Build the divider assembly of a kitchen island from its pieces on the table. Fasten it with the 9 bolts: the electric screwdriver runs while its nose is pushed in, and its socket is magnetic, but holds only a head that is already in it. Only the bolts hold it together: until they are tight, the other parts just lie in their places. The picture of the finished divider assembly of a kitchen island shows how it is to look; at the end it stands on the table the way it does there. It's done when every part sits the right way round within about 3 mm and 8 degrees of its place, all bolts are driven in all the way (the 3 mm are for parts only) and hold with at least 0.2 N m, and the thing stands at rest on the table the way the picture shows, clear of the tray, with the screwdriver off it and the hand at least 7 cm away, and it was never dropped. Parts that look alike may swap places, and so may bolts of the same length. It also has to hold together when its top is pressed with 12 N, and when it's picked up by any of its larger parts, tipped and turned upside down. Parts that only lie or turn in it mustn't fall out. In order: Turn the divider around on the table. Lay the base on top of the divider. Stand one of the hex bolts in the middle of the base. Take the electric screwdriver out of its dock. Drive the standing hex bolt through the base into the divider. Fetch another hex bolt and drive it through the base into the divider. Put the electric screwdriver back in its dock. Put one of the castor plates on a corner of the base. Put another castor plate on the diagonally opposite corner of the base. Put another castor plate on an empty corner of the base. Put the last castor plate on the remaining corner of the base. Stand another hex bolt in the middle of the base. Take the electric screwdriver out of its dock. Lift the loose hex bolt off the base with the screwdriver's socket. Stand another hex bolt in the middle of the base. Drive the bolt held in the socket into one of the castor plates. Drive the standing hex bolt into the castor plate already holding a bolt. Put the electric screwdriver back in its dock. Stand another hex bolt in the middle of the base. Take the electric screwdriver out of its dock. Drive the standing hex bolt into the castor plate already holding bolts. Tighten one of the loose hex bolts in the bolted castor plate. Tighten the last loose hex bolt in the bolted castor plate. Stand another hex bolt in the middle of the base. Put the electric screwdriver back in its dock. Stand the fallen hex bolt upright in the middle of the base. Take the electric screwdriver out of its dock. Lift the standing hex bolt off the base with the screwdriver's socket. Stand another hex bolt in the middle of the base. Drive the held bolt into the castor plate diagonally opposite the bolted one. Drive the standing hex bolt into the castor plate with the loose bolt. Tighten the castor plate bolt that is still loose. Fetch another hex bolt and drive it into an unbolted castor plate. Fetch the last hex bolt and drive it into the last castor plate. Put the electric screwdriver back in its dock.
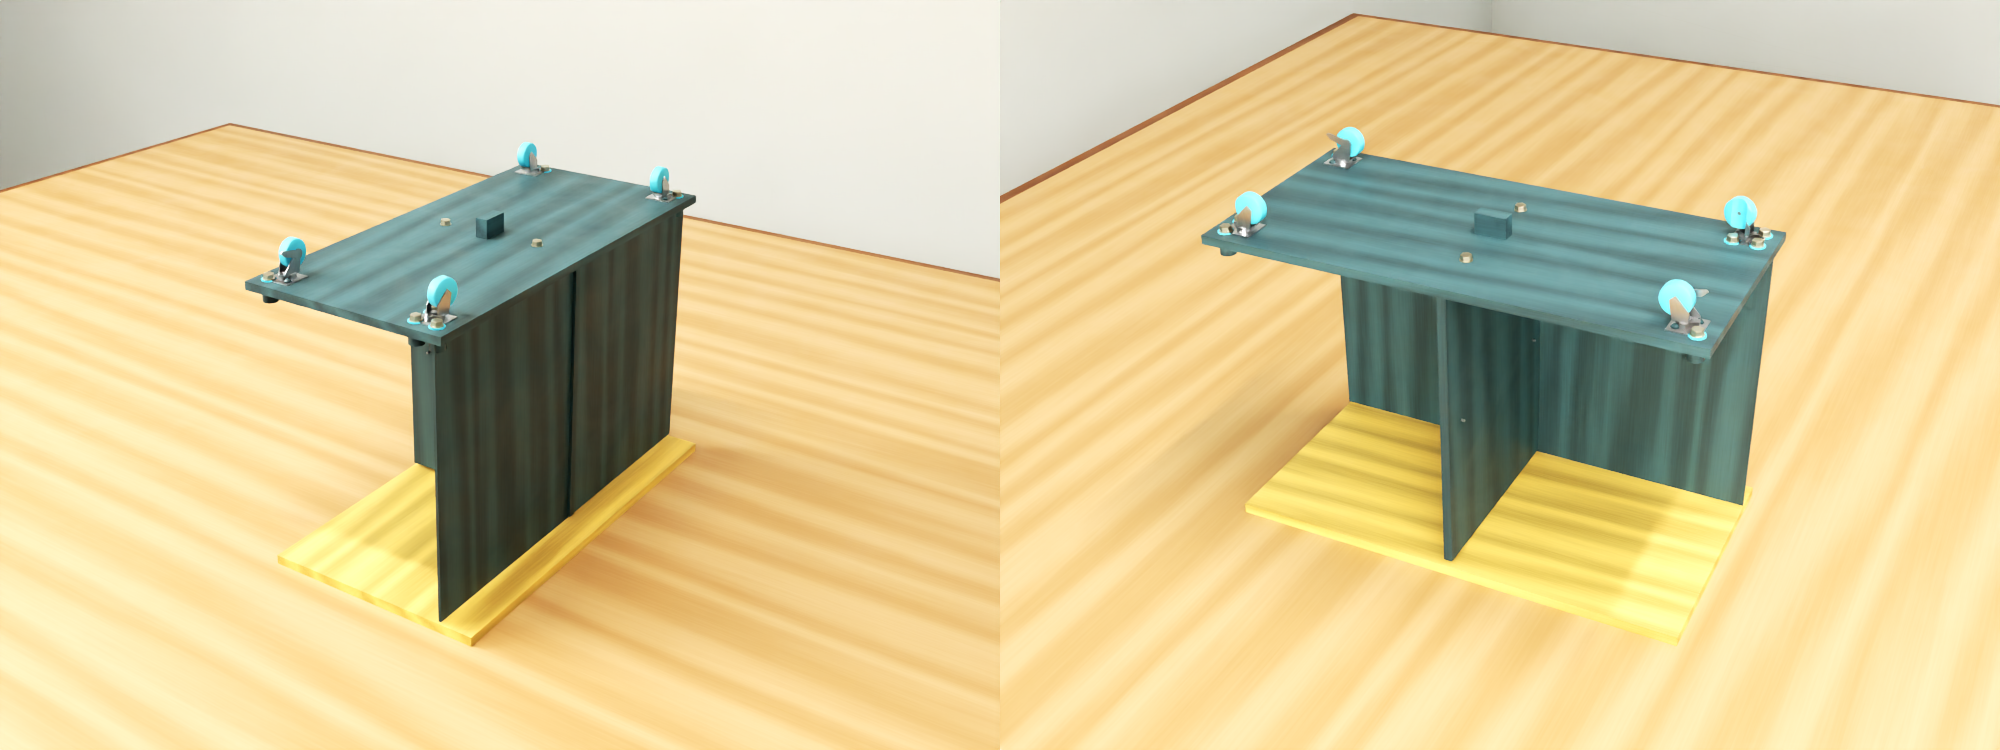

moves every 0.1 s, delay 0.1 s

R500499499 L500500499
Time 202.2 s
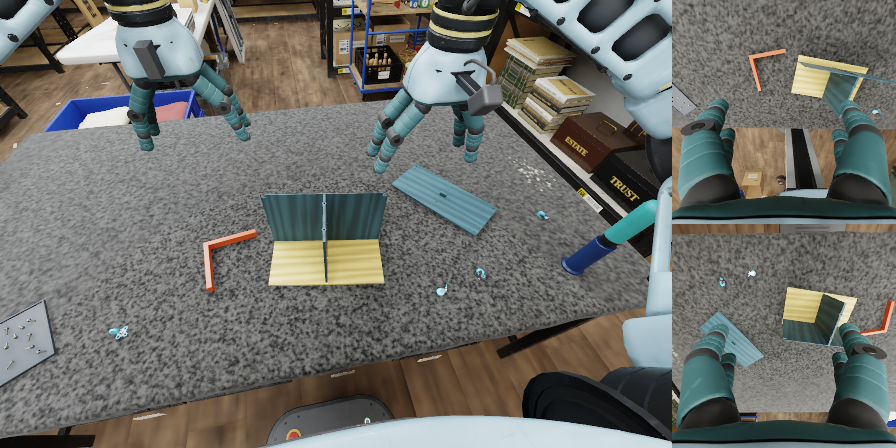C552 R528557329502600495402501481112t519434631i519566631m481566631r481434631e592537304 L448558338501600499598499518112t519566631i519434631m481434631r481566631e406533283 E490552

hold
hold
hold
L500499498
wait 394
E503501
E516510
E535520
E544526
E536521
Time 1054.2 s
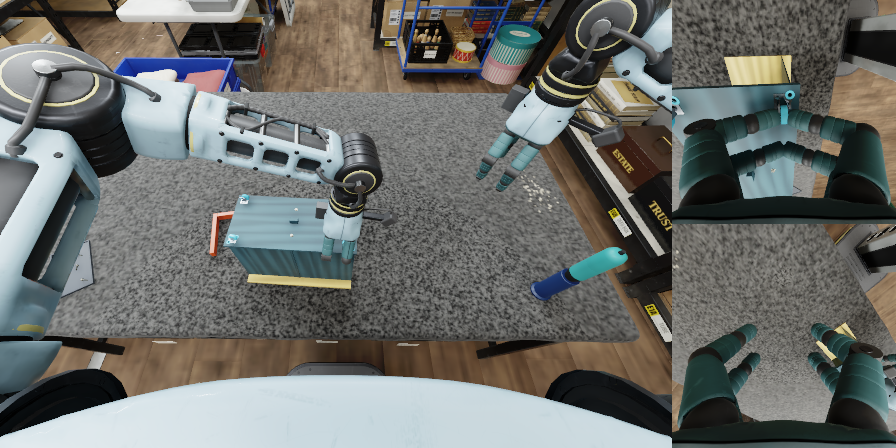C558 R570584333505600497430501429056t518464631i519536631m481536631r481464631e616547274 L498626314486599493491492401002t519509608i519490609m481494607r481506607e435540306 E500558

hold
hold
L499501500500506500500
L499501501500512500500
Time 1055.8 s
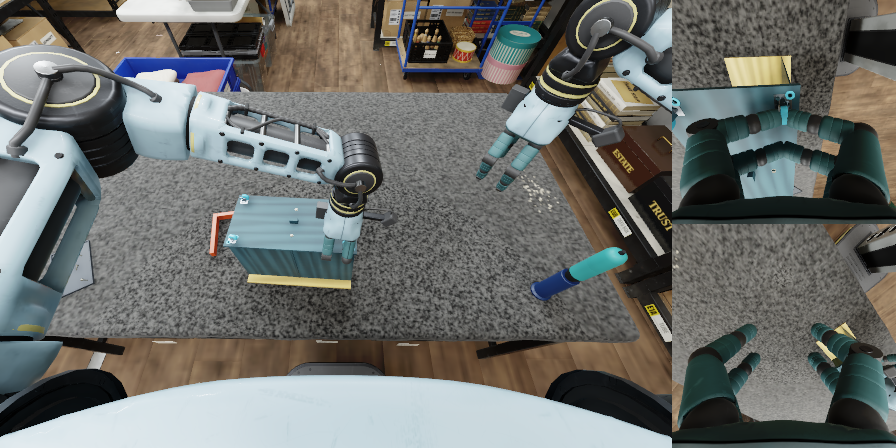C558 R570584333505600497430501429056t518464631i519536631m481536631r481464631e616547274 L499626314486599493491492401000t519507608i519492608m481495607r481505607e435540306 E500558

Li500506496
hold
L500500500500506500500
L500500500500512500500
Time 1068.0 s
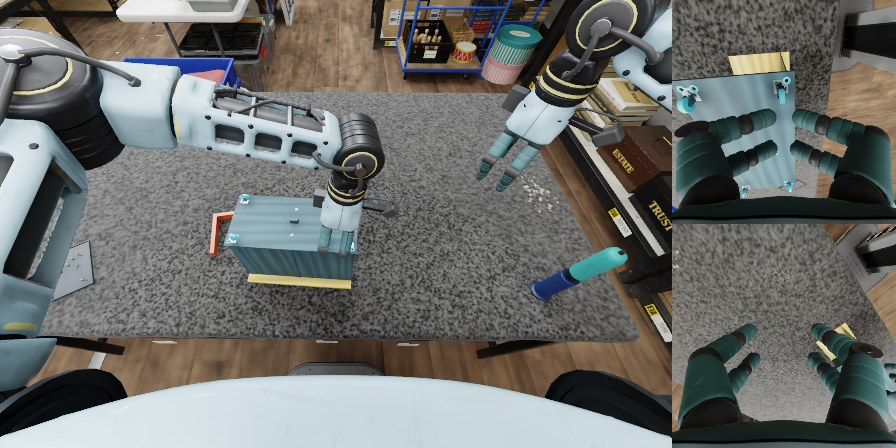C558 R570584333505600497430501429056t518464631i519536631m481536631r481464631e616547274 L498617315486599493486491401013t519515609i519486609m481486609r481514609e433537305 E500558

L499458499
L499461498
L499470498
L499482499
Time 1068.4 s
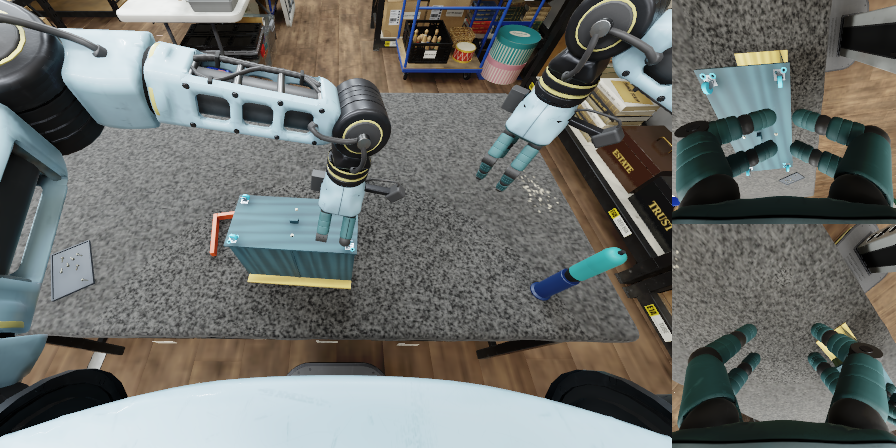C558 R570584333505600497430501429056t518464631i519536631m481536631r481464631e616547274 L498606315486599494486492401013t519515609i519486609m481486609r481514609e432531304 E500558

hold
hold
hold
L498499499
hold
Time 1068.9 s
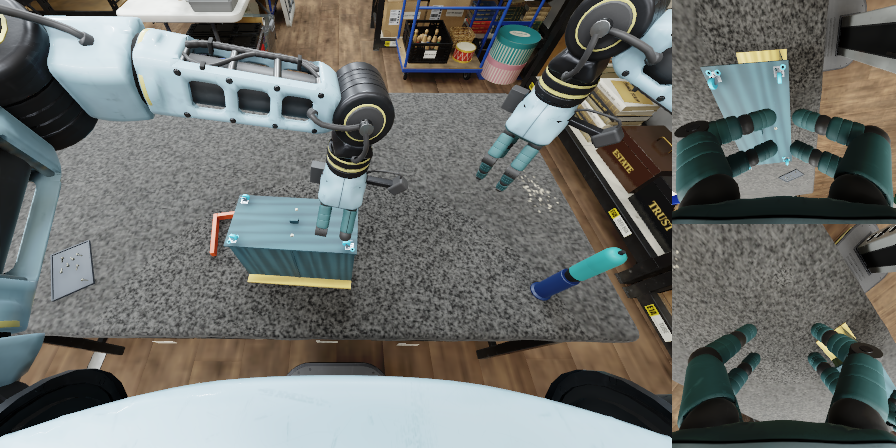C558 R570585333505600497430501429056t518464631i519536631m481536631r481464631e616547274 L498602315486599493486491401013t519515609i519486609m481486609r481514609e432529303 E500558

hold
B500505500
B500517500
B499533500
B499546500
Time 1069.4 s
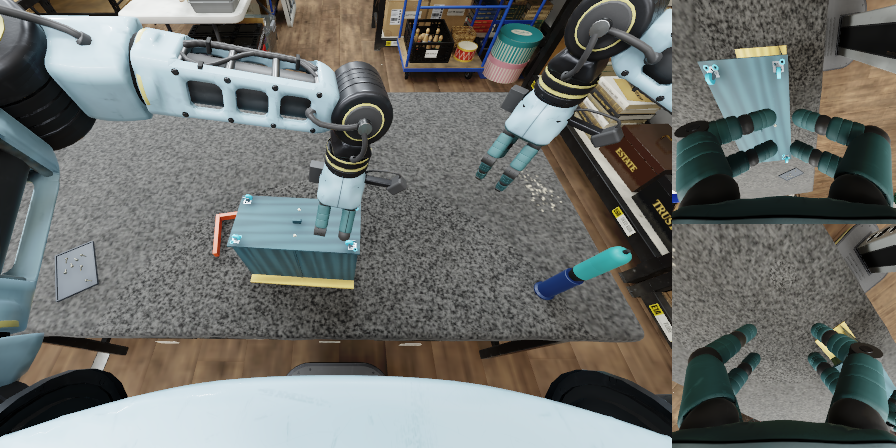C558 R569585333504600497430500429056t518464631i519536631m481536631r481464631e615547274 L496602315485599493486491401013t519515609i519486609m481486609r481514609e430529303 E500558

B499553500
B499554500
B499548500
B500536500
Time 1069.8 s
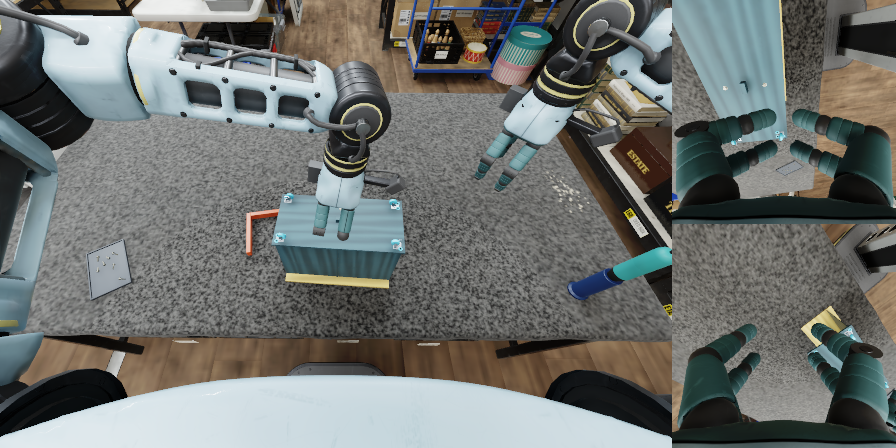C558 R570584333505600497430501429056t518464631i519536631m481536631r481464631e620547274 L498602315487599493486491401013t519515609i519486609m481486609r481514609e435529303 E500558

B500520500
hold
hold
hold
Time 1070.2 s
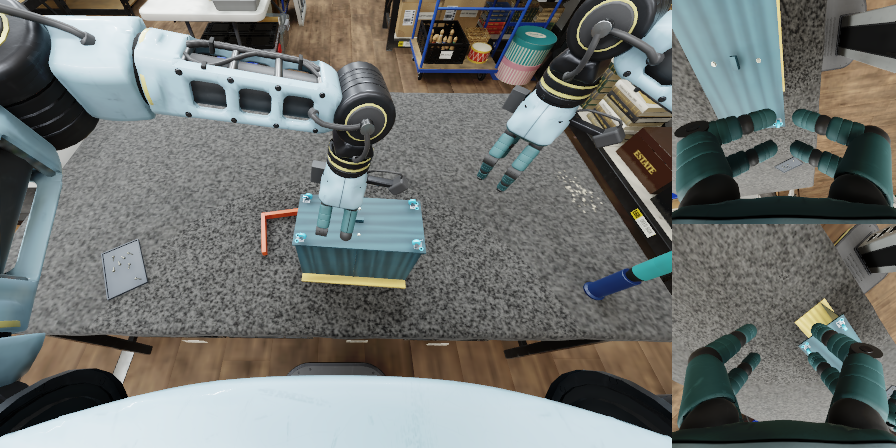C558 R571584333505600497430501429056t518464631i519536631m481536631r481464631e617547274 L498602315486599493486491401013t519515609i519486609m481486609r481514609e433529303 E500558

hold
hold
hold
hold
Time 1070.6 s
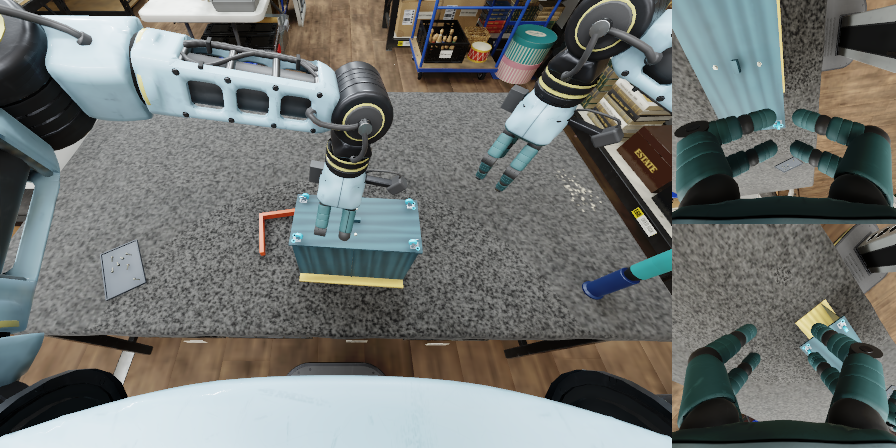C558 R570584333505600497430501429056t518464631i519536631m481536631r481464631e616547274 L497602315486599493486491401013t519515609i519486609m481486609r481514609e432529303 E500558

hold
hold
hold
hold
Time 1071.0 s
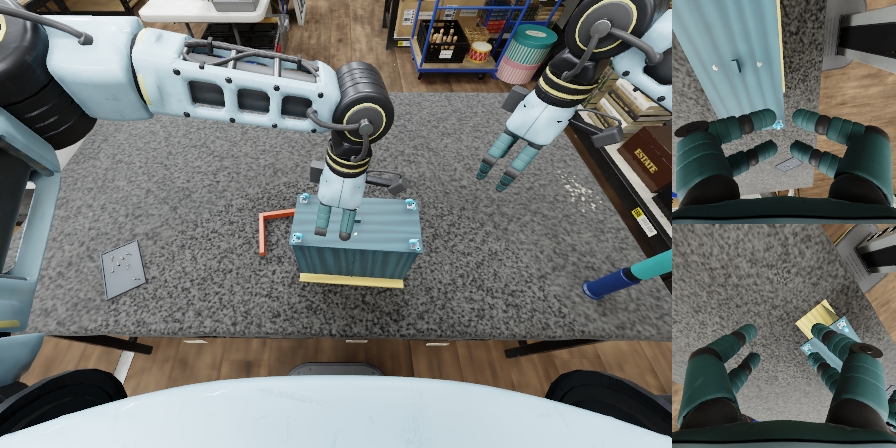C558 R570585333505600497430501429056t518464631i519536631m481536631r481464631e616547274 L498602315486599493486491401013t519515609i519486609m481486609r481514609e431529303 E500558

hold
hold
hold
hold
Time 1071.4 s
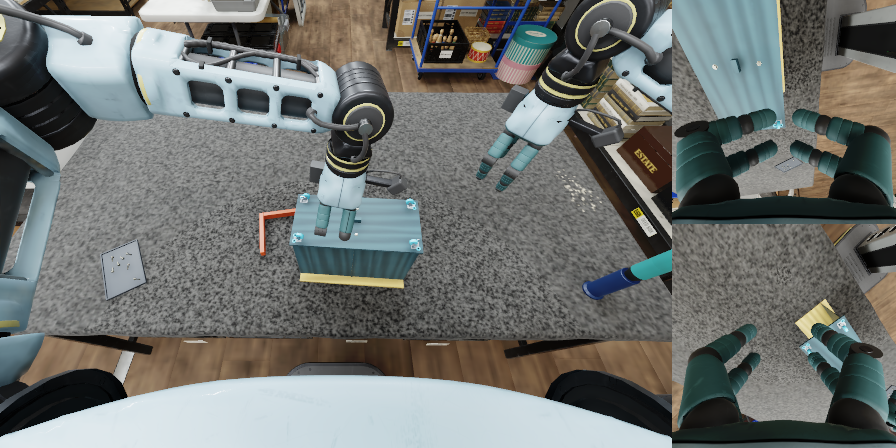C558 R570584333505600497430501429056t518464631i519536631m481536631r481464631e616547274 L498602315486599493486491401013t519515609i519486609m481486609r481514609e432529303 E500558

hold
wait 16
L497500499500499500500
L489500499500491500500
L478501499501482499500t500499500
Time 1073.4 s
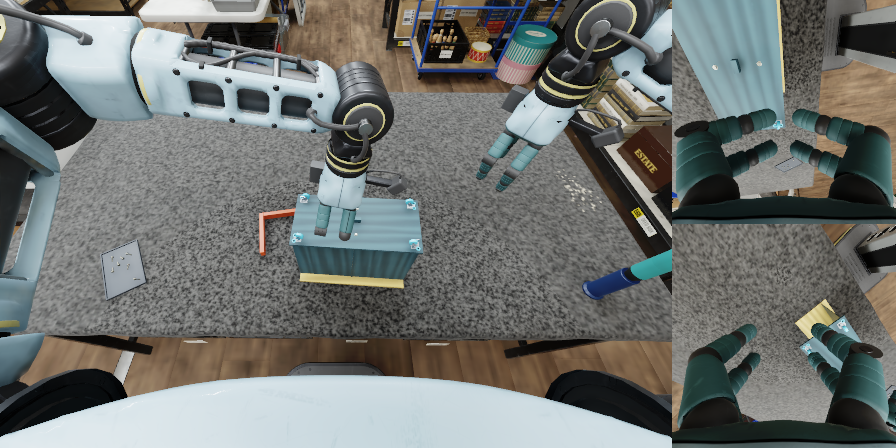C558 R570584333505600497430501429056t518464631i519536631m481536631r481464631e616547274 L498602315486599493486491401013t519515609i519486609m481486609r481514609e431529303 E500558

L464502500501470499500
L453504501501460498500
L445505501501454498500
L442506500501451499500i500501500e445499477
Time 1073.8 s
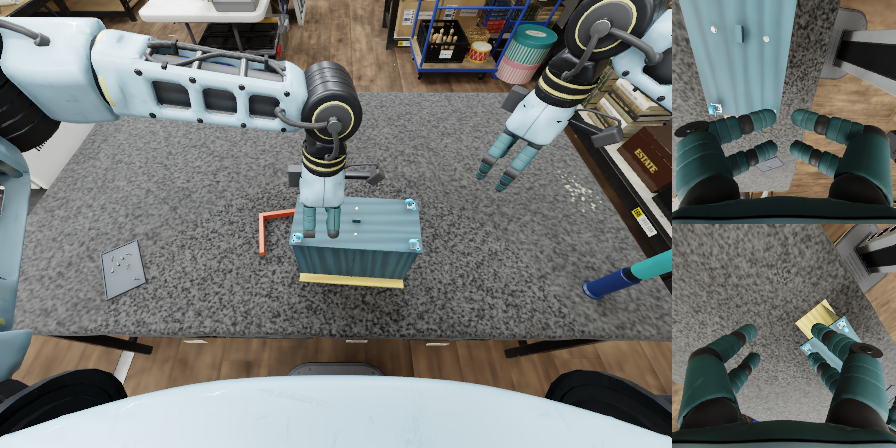C558 R570585333505600497430501429056t518464631i519536631m481536631r481464631e616547274 L489603315489599491513492401012t519514609i519486609m481486609r481514609e422529301 E500558

L441506500502450499500
L441506500502450500500
L442505501502450500500
L443505501502450500500m500501500r500499500
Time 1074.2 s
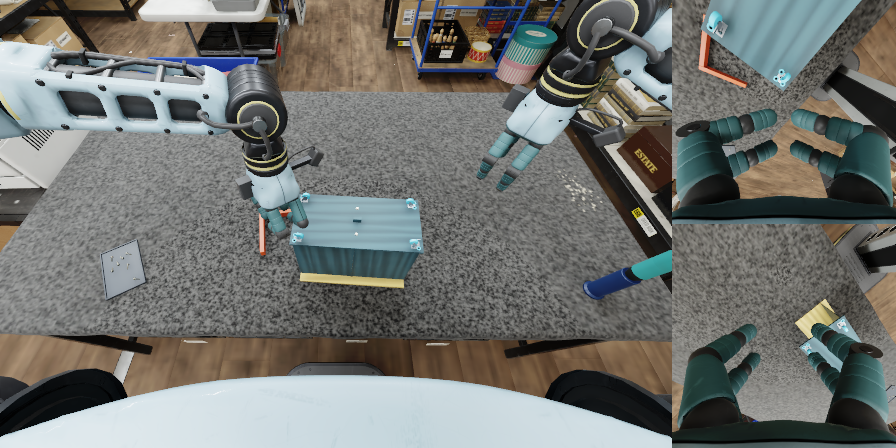C558 R571584333505600497430501429056t518464631i519536631m481536631r481464631e616547274 L471605316497599489563494422011t519514609i519486609m481486609r481514609e404529293 E500558

L444504501502449501500e458506463
L444504500502449501500
L444503501501450501500
L444504501501450502500
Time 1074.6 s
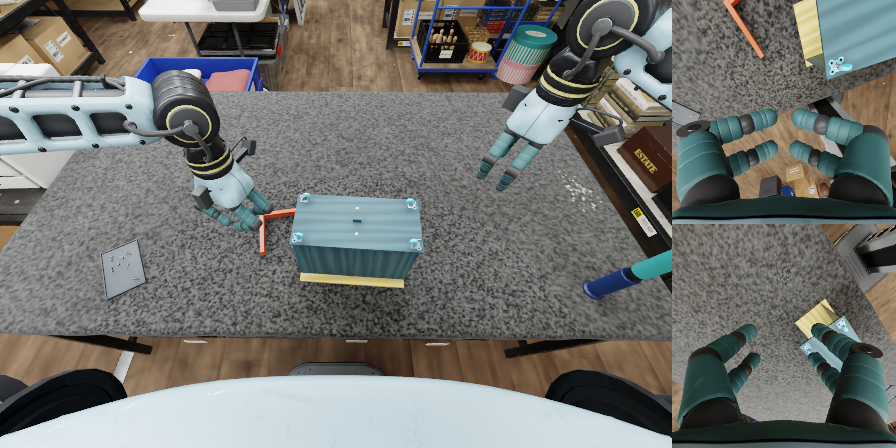C558 R571584333505600497430501429056t518464631i519536631m481536631r481464631e616547274 L454606317503600492594495467011t519514609i519486609m481487609r481513609e389531281 E500558

L444504501501450502500t500499500i500501500
L443505501501450503500
L443504502502450503500
L443504502501450503500m500501500r500499500
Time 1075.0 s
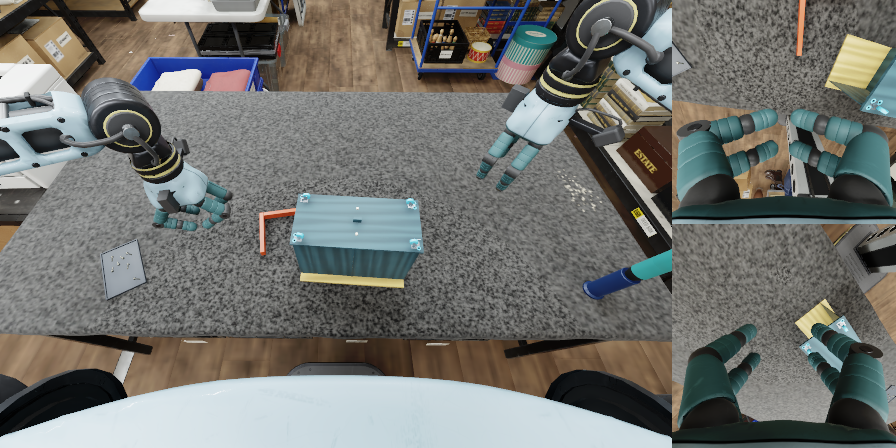C558 R571584333505600497430501429056t518464631i519536631m481536631r481464631e616547274 L436608318506600495597495522010t519513609i519487609m481487609r481513609e379537267 E500558

L442505502501450503500
L442506502500449504500
L443508501500449504500
L444511501500450504500
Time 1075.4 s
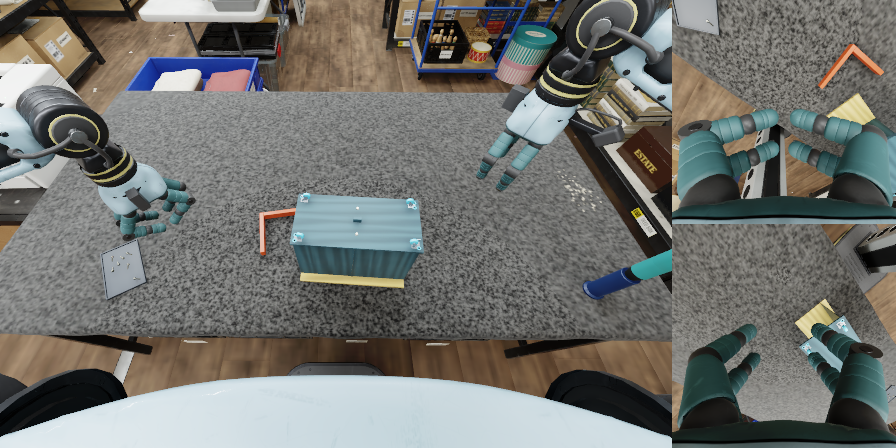C558 R571584333505600497430501429056t518464631i519536631m481536631r481464631e617547274 L418610319505600499571497570009t519513609i519487609m481487609r481512609e374543255 E500558

L444515501500451504500t500499500
L445520502499454503500
L446526502499467503500
L448531502
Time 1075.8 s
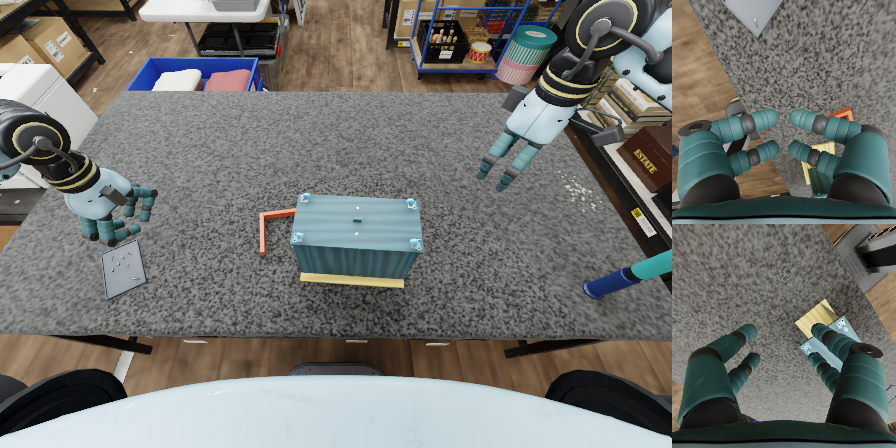C558 R571584333505600497430501429056t518464631i519536631m481536631r481464631e617547274 L400614320503600501525499597009t519512609i519487609m481488609r481512609e372548248 E500558

L449536501500493502500
L449540501
L449545500
L449549500
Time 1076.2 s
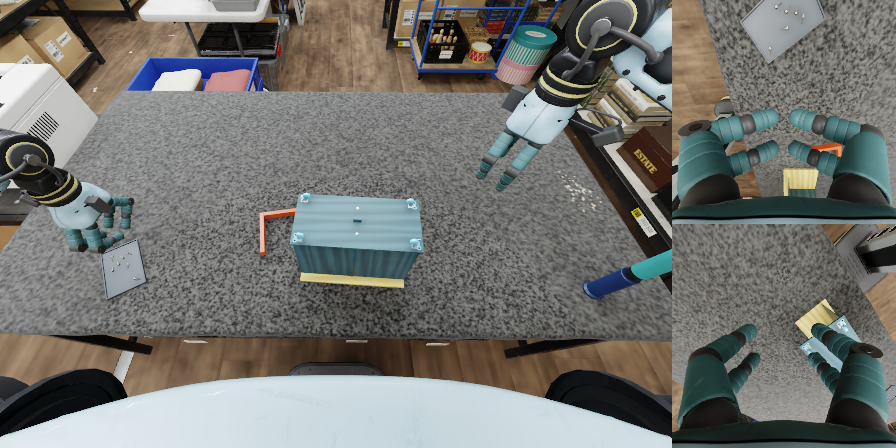C558 R571584333505600497430501429056t518464631i519536631m481536631r481464631e617547274 L384625320502600500509500600008t519512609i519487609m481488609r481512609e372549247 E500558

L450550501
L453549501
L461541502
L470531501e505508518
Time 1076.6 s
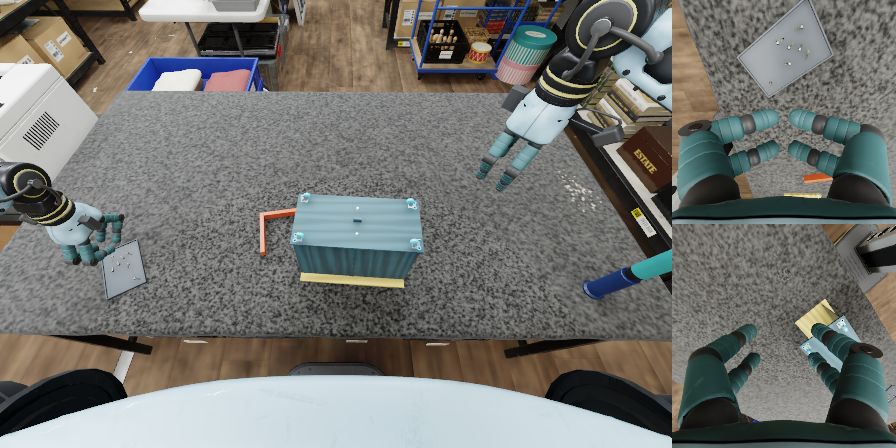C558 R571584333505600497430501429056t518464631i519536631m481536631r481464631e617547274 L369641321502600499508500600008t519512609i519487609m481488609r481512609e373550252 E500558

L482518501
L491509501
hold
hold
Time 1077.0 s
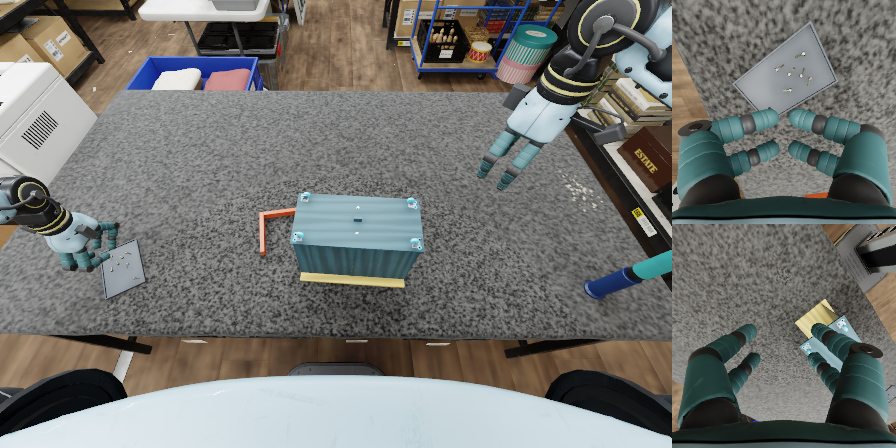C558 R571583333505600497430501429056t518464631i519536631m481536631r481464631e617547274 L361648321501600500509500600008t519512609i519487609m481488609r481512609e374551256 E500558

hold
L500499499
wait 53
L500500498500502500500
L498504496500509498500
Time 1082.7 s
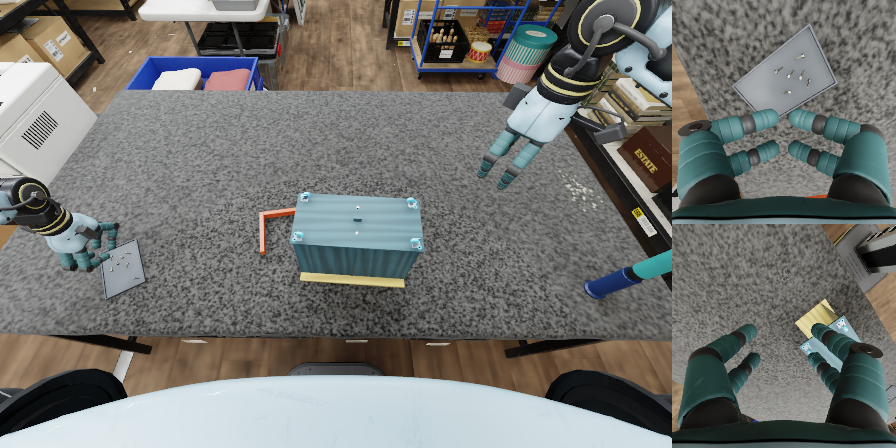C558 R571583333505600497430501429056t518464631i519536631m481536631r481464631e617547274 L361649321501600500509500600008t519512609i519487609m481488609r481512609e374551256 E500558

L495508493500518497500
L492513490499528496500
L489517488498535495500
L488519487498540494500
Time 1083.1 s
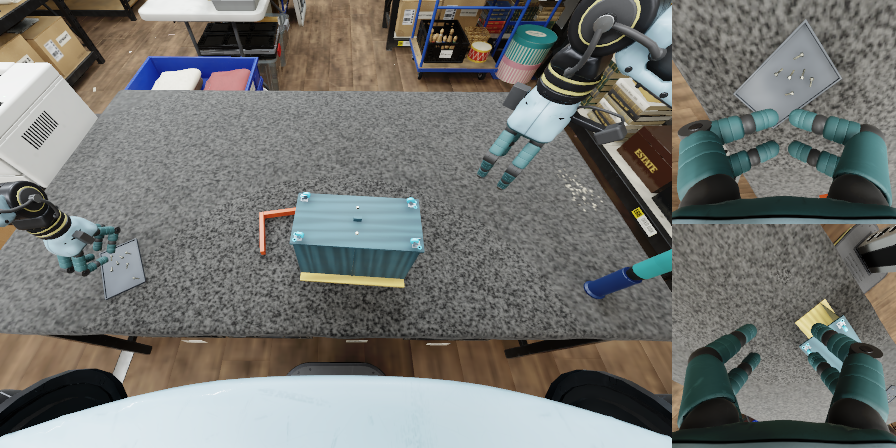C558 R571583333505600497430501429056t518464631i519536631m481536631r481464631e617547274 L359651319504600500525500597008t519512609i519487609m481488609r481512609e374552257 E500558

L488520486497542494500
L489521486497544494500
L490522487496542495500
L491522489496538496500
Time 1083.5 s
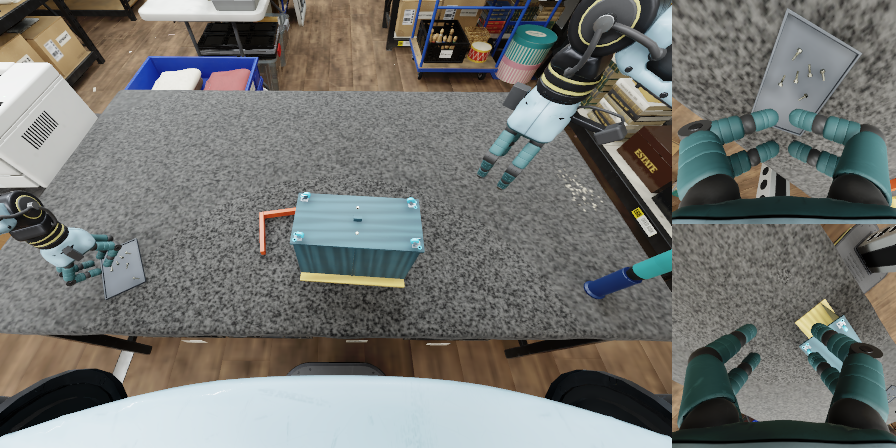C558 R571583333505600497430501429056t518464631i519536631m481536631r481464631e617547274 L356657315509599493564499577008t519512609i519487609m481488609r481512609e376555261 E500558

L494522491497530497500
L496523494498519499500
L499520497499510500500
L500514498
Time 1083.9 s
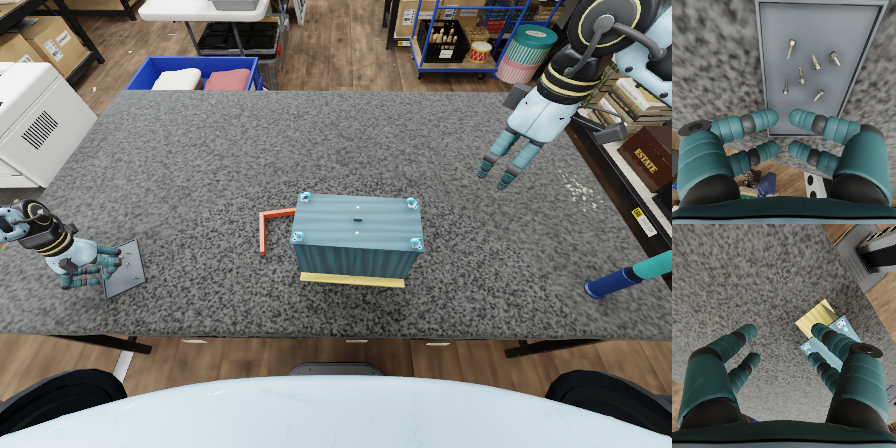C558 R571583333505600497430501429056t518464631i519536631m481536631r481464631e617547274 L354665312510599486587498549008t519512609i519487609m481488609r481512609e379561267 E500558

hold
hold
hold
hold
